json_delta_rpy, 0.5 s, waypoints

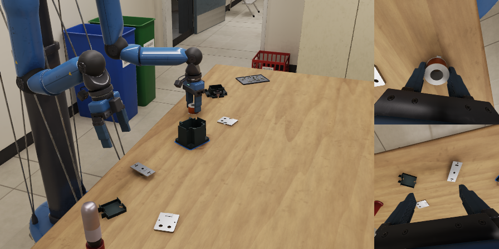R 385 -269 172, 24 0 -97, 0 100 0, 94. L 405 295 25, 0 0 -100, -84 55 0, 48. Base. Camera 982 -1131 737, -35 82 -46, 92 39 -2

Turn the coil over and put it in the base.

{"right": {"position": {"x": -2.8, "y": 26.4, "z": -6.5}, "rotation": {"roll": 8.3, "pitch": 1.0, "yaw": 9.5}, "grip": 0.74}, "left": {"position": {"x": -1.8, "y": -11.0, "z": 34.9}, "rotation": {"roll": -3.8, "pitch": -0.9, "yaw": -1.0}, "grip": 0.40}, "base": {"forward": 0.0, "left": -0.1, "turn_left": 0.0}}
